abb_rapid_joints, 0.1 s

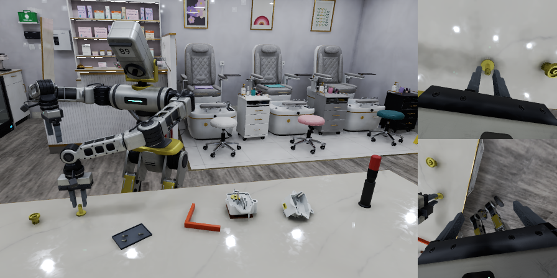R joints 94 68 -77 124 -79 103 87, 344 -265 252, 0 0 -100, -49 -87 0, 110. L joints 78 -2 -96 59 -98 79 -91, 489 -48 48, 0 0 -100, 44 -90 0, 26. Torso joints 385. Base. Camera 1206 675 645, -90 -26 -34, -28 96 1
T_ROB_R: MoveAbsJ [93.9,67.9,-76.8,124.3,-79.0,103.2,87.4], vmax, fine, tool0;
T_ROB_R: g_MoveTo 109.5;
T_ROB_L: MoveAbsJ [77.8,-1.9,-96.1,59.1,-97.9,79.0,-91.5], vmax, fine, tool0;
T_ROB_L: g_MoveTo 25.7;
Set_torso [385.3];
Set_base [0.0,0.0,0.0];

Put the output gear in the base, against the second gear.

T_ROB_L: MoveAbsJ [77.1,-2.1,-96.4,58.4,-98.2,78.3,-92.0], vmax, fine, tool0;
Set_base [-0.2,0.0,0.0];
